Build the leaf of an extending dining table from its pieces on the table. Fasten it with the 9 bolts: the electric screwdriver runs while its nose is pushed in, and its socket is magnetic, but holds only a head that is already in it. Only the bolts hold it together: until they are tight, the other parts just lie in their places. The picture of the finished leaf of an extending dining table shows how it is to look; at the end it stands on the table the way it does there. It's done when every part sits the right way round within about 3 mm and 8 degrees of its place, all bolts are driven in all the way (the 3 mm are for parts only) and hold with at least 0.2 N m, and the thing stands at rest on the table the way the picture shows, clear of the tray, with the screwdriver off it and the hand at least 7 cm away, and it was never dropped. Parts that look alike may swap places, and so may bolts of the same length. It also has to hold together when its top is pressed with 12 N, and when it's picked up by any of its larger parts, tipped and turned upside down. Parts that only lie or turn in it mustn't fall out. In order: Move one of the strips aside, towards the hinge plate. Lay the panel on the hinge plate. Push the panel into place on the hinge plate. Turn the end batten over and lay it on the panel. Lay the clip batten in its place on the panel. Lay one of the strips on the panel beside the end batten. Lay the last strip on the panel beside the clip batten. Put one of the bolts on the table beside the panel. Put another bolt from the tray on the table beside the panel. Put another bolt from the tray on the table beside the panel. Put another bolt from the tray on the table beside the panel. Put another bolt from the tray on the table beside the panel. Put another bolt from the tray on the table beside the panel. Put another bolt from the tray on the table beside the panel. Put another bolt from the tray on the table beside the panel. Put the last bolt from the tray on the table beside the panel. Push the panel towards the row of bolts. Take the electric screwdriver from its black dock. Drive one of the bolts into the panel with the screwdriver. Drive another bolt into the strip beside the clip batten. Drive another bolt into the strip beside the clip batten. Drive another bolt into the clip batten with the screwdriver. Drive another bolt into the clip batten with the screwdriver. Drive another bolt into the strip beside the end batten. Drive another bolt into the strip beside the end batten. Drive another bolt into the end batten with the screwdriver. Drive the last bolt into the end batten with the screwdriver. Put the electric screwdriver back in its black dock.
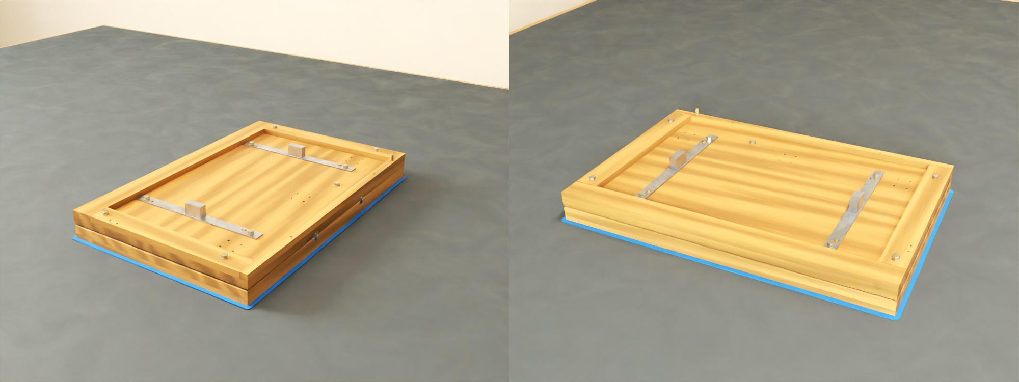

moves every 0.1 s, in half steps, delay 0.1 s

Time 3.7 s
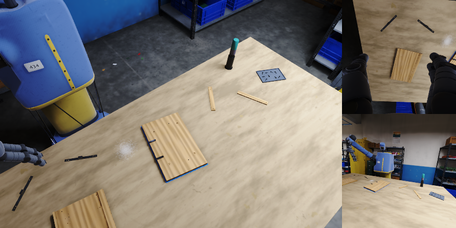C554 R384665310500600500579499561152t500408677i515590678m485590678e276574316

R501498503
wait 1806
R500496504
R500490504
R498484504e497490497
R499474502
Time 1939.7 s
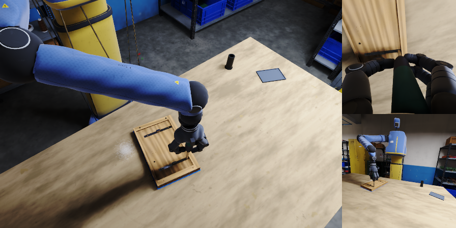C554 R521714357504600502597496526016t500480656i515519659m485518658e420583347

R499506502
hold
hold
R498506504
hold
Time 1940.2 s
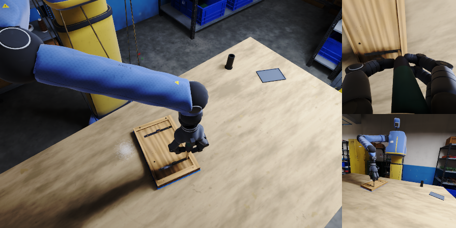C554 R521714357504600502597496526016t500480656i515519659m485518658e420584347

Ri500491496
R499506502
hold
hold
R499506502
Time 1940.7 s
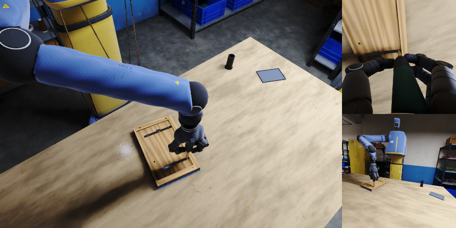C554 R521715357504600502597496526016t500480656i515519659m485518658e420584347

hold
hold
R498506504
hold
R499506502
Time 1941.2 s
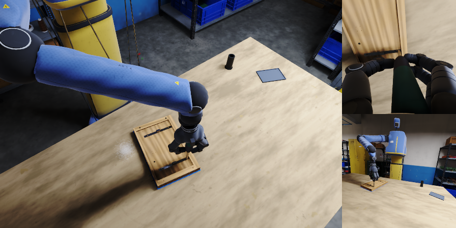C554 R521715357504600502597496526016t500480656i515519659m485518658e420584347

R499506502
hold
R499508502
hold
R498506504
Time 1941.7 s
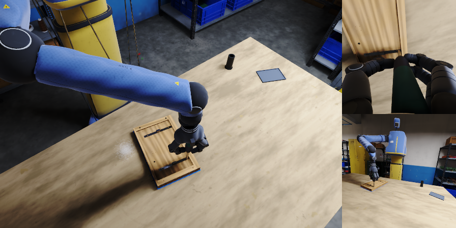C554 R521715357504600502597496526016t500480656i515519659m485518658e420584347

hold
hold
R499506502
hold
hold
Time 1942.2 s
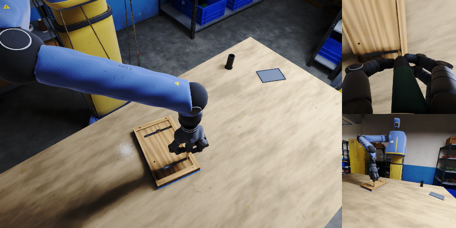C554 R521715357504600502597496526016t500480656i515519659m485518658e420584347

R499508502
R499508502
hold
hold
hold
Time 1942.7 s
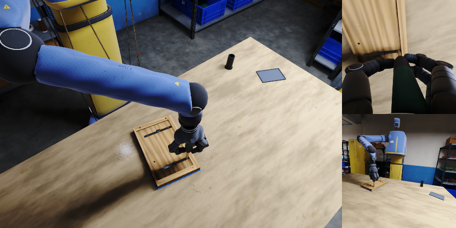C554 R521715357504600502597496526016t500480656i515519659m485518658e420584347

hold
hold
hold
hold
hold
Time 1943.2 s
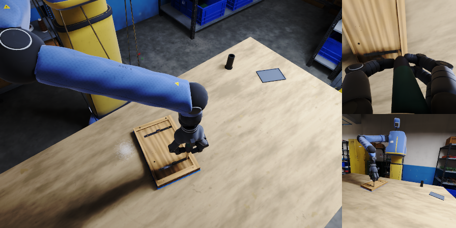C554 R521715357504600502597496526016t500480656i515519659m485518658e420584347

hold
hold
hold
hold
hold
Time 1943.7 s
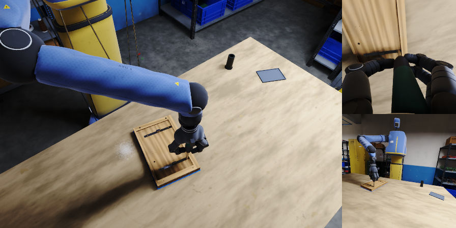C554 R521715357504600502597496526016t500480656i515519659m485518658e420584347

hold
hold
hold
hold
hold
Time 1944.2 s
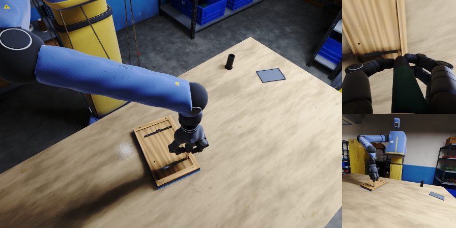C554 R521715357504600502597496526016t500480656i515519659m485518658e420584347

hold
hold
hold
hold
hold
